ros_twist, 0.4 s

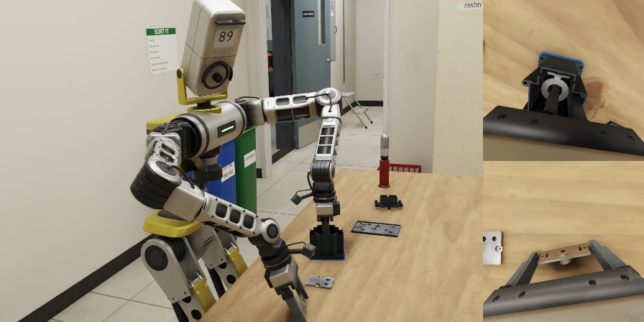R 426 -277 20, 39 11 -91, 28 -96 0, 99. L 385 78 43, 5 -2 -100, -29 96 -3, 17. Base. Camera 789 -1313 667, -42 87 -25, 90 42 -6

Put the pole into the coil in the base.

right_twist: {linear: {x: 0.000, y: 0.000, z: 0.001}, angular: {x: -0.01, y: 0.00, z: 0.00}}
right_gripper: {position: 0.073}
left_twist: {linear: {x: 0.000, y: 0.000, z: 0.000}, angular: {x: 0.00, y: 0.00, z: 0.00}}
left_gripper: {position: 0.013}
cmd_vel: {linear: {x: 0.000, y: 0.000}, angular: {z: 0.000}}
